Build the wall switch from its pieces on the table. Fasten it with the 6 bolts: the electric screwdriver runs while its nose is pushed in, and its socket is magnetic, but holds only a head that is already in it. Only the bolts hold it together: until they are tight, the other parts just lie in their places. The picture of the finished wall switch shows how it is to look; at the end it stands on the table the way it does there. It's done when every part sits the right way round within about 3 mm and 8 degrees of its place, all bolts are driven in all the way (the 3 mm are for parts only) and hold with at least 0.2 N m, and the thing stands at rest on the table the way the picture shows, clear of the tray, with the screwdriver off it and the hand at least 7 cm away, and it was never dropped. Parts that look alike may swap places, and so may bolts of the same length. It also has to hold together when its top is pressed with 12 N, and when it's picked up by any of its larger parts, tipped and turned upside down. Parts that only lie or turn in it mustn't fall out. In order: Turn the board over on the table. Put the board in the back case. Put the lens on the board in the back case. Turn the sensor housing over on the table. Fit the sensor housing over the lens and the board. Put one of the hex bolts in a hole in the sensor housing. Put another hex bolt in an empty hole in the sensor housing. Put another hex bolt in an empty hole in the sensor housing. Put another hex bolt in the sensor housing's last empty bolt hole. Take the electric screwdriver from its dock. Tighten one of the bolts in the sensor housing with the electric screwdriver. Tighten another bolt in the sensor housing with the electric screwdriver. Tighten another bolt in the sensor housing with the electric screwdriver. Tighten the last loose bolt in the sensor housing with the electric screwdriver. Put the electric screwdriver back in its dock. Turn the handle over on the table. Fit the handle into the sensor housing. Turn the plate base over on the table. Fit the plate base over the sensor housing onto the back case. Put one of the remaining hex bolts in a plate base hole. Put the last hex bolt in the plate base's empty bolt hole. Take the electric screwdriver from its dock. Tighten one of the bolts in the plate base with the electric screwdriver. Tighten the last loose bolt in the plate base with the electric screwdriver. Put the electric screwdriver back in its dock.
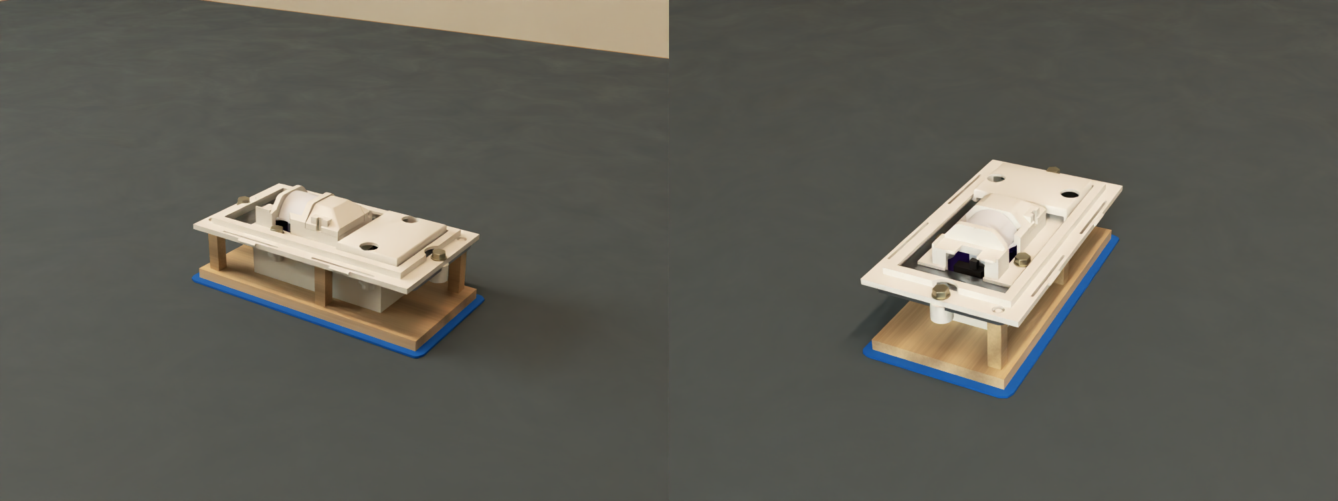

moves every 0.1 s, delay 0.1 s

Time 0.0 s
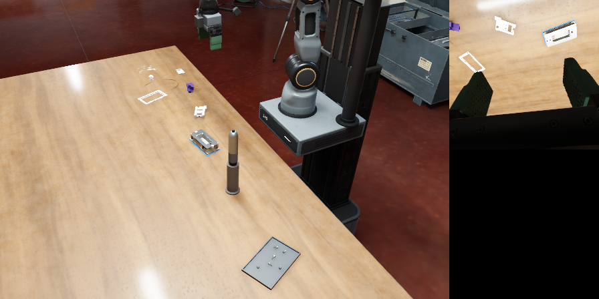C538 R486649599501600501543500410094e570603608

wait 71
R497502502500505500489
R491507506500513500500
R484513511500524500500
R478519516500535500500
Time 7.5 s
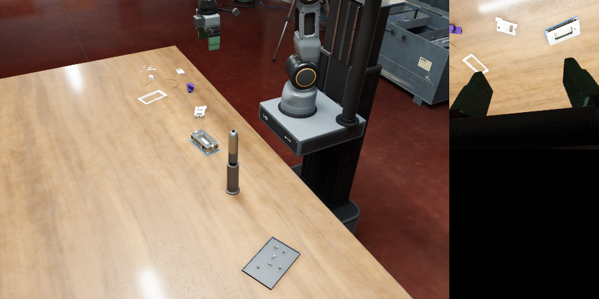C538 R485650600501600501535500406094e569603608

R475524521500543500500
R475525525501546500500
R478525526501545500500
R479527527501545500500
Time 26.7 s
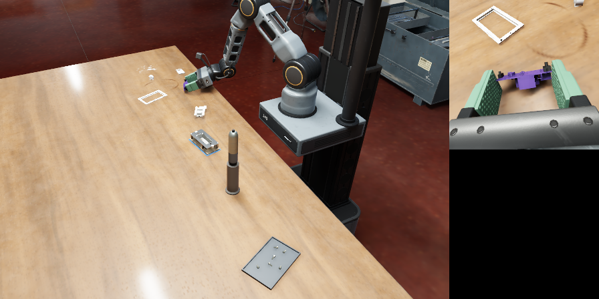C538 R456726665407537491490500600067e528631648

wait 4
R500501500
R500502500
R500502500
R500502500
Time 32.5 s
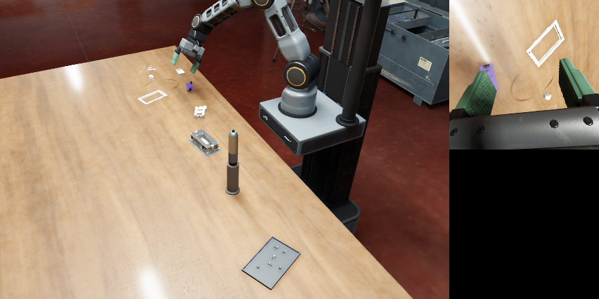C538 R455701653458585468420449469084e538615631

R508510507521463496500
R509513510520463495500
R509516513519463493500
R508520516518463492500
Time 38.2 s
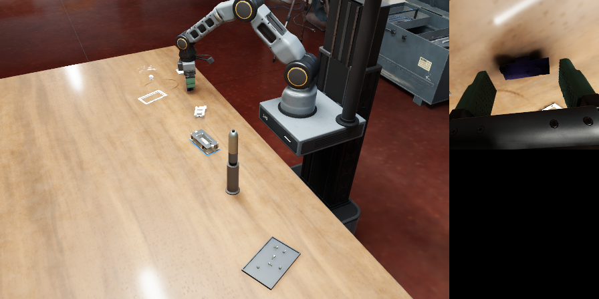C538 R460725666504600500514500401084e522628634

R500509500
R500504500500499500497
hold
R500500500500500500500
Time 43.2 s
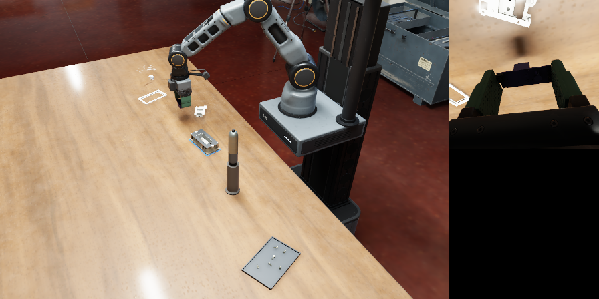C538 R459713599502600501541500409066e530616604

R521499449499493500500
R524498450499493500500
R527498451499492500500
R530497452499492500500
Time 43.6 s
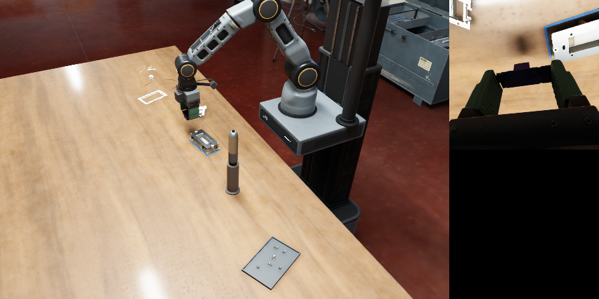C538 R467712580502600502550501413066e534614598

R529503458499493500500
R524512468499495500500
R515518482
R507518493500499499500
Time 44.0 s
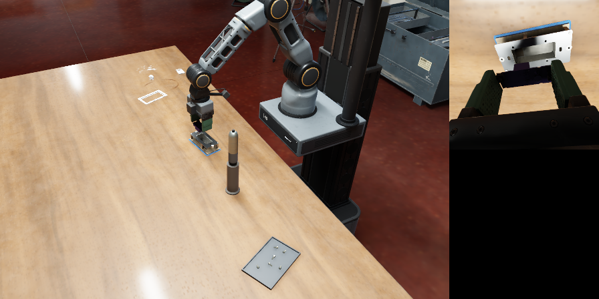C538 R479714563501600501558501419066e539613592

R502512499
R500505500
R500501500
hold
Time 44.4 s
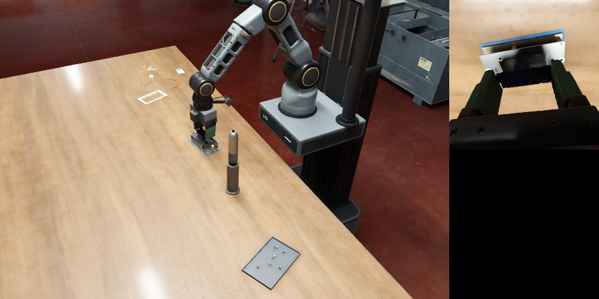C538 R481719561502600501559500419066e537614590

hold
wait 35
R500501502500500499500
R501503503501500498500
R501503502
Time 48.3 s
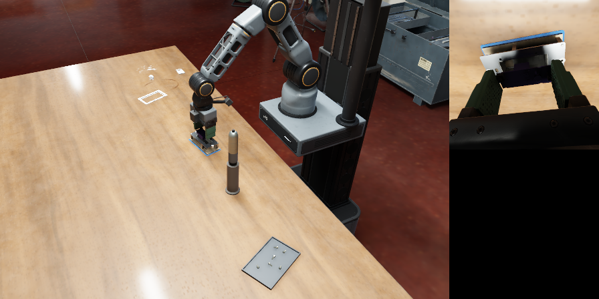C538 R481720561503600501559500419066e537614590

R500503500
R500502500
R500502500
R500502500
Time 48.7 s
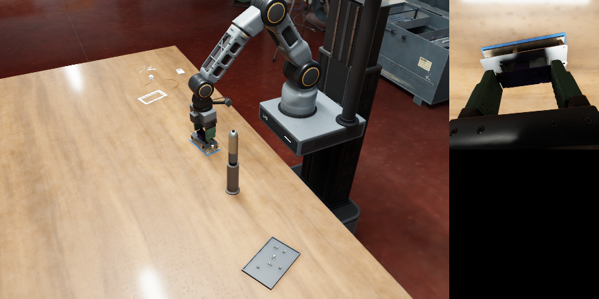C538 R481721562503600502559500419066e536615589

R500502500
R500502500
R500502500
R500503500
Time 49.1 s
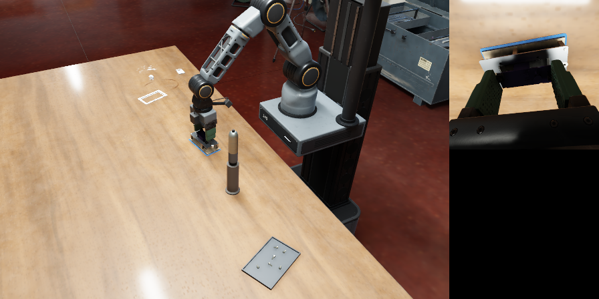C538 R481722562503600502559500419066e536615589

R500504500
R501504500
R500504500
R500503500
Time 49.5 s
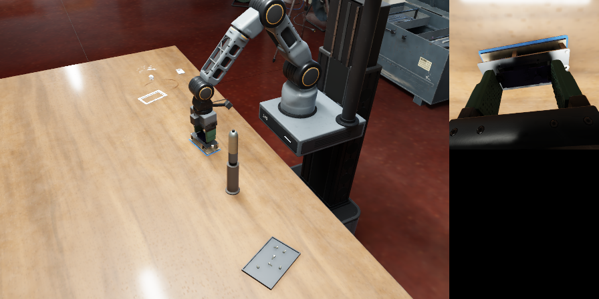C538 R481724561503600502559500419066e535616589

R500503501
R500503501
R500502500
R500502499
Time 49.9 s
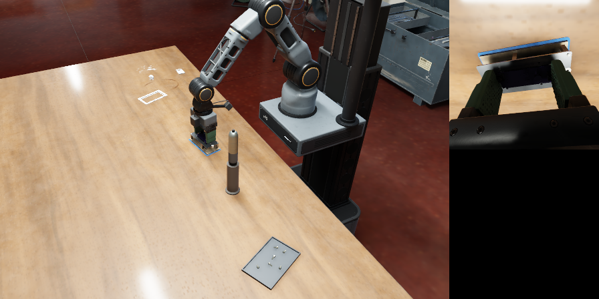C538 R481725562504600502559500419066e534616589

R500502500
hold
R500501500
R500502500
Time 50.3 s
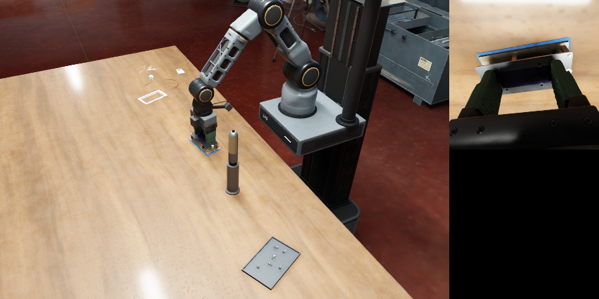C538 R481725562503600502559500419066e534617588

R499503500
R499502500
R500500500
hold
hold
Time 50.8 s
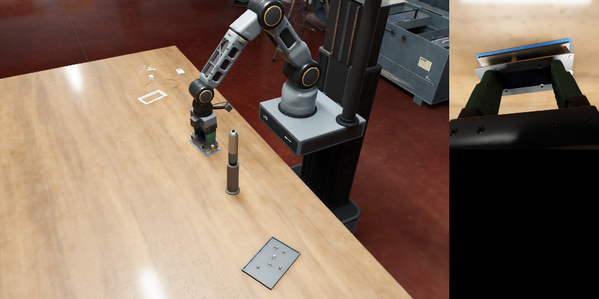C538 R481726562503600502559500419066e533617588

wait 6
R500501499500500499500
R500501499500499499500
R499502499
hold
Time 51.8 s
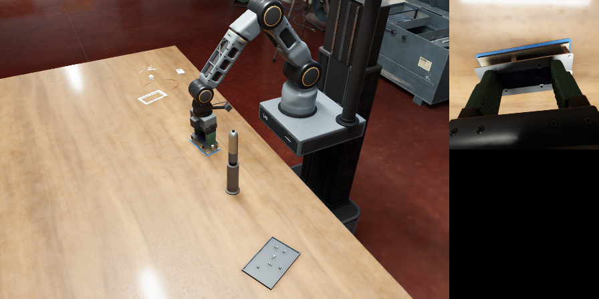C538 R481726562504600502559499420066e533617588

R499501499
R499501499499501501500
hold
R500501499498501501500
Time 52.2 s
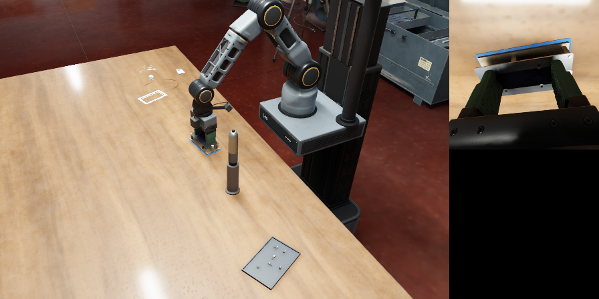C538 R481726561503600502559500419066e533617588

R500501499498500502500
R500501499498500502500
R500501499499499502500
R500501500499500501500
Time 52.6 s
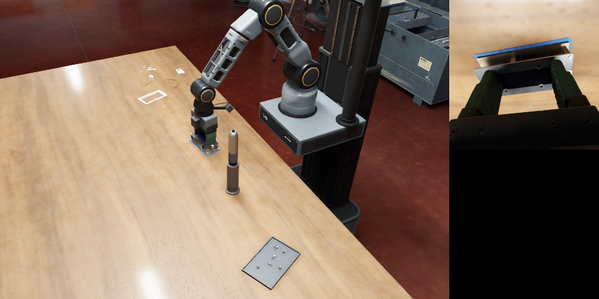C538 R481726561501600500559500419066e534616589

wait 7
R500501499500500500508
hold
R500500500
hold
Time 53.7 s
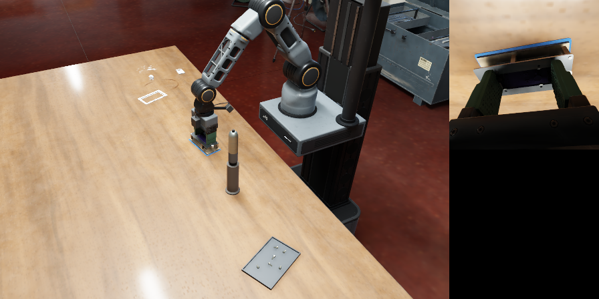C538 R481726561500600500559500419066e534616589

hold
hold
hold
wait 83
R500497500
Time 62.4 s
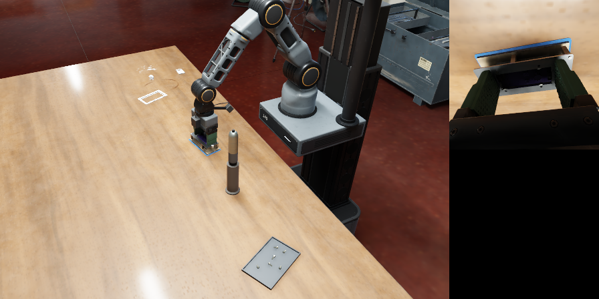C538 R481726561500600500559500419074e534616589

R500490500e500490500
R500481500e499480500
R499475500e498474499
R500473500e499472500
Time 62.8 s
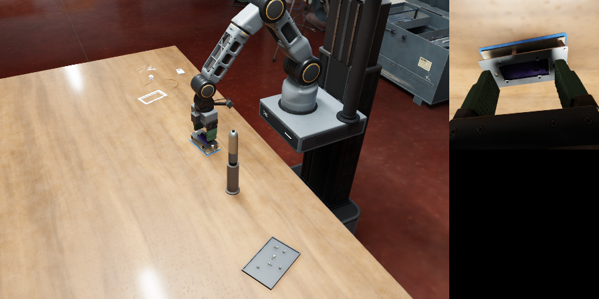C538 R481719561500600500559500419074e535609589

R500473500e499471500
R500477500e498474499
R500484500e497480498
R500492500
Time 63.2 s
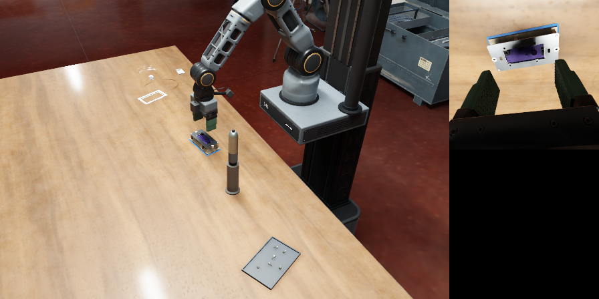C538 R481709561500600500559500419074e535599589

hold
hold
hold
hold
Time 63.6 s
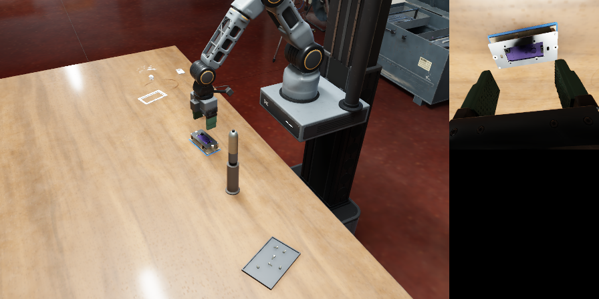C538 R481709561500600500559500419074e534599589

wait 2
B500500499
R499500502 B500500491
R496500509500502500500 B500500475
R491500519500505500500 B500500456
R488500526499507500500 B500500442
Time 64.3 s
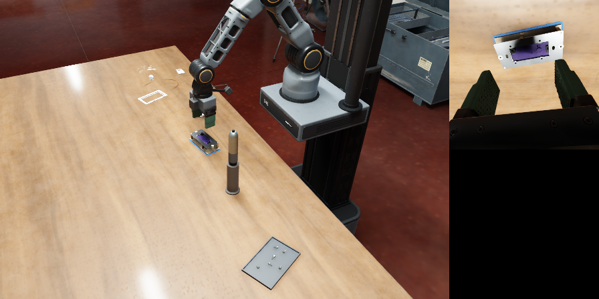C538 R479709566500600500556500417074e533599591

R491500526499507500500 B500500435
R495499521500505500500 B500500432
R498499512501503500500 B500500435
R499500501 B500500445
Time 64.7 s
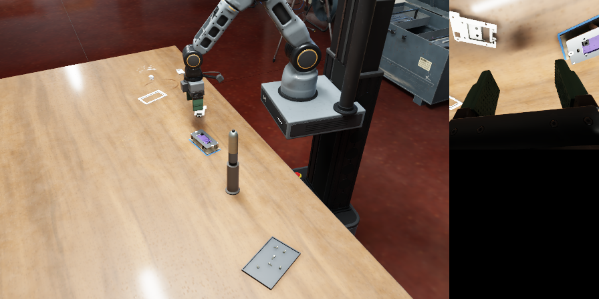C538 R469709600500600499528499404074e529599609

R501500491500498500500 B500500458
R501500482500495500500 B500500475
R502500474500493500500 B503500491
R502500472500493500500 B513500500
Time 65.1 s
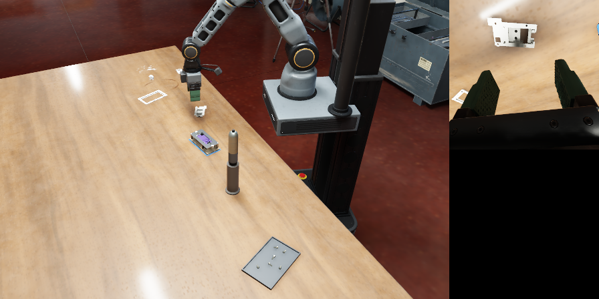C538 R468709610500600499521499402074e528599612

R502500478500495500500 B528500502
R500501487500497500500 B542500501
R499501494 B551500501
B551500501
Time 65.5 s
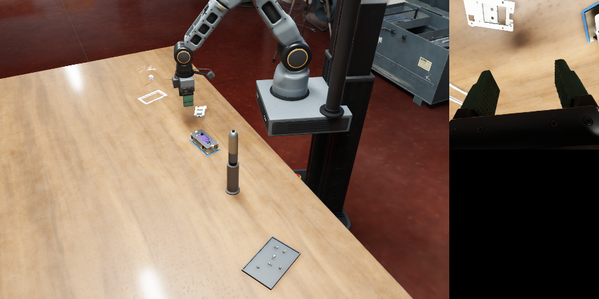C538 R459709599500600499528500404074e518599607

B545500500
B532500500
B515500500
hold
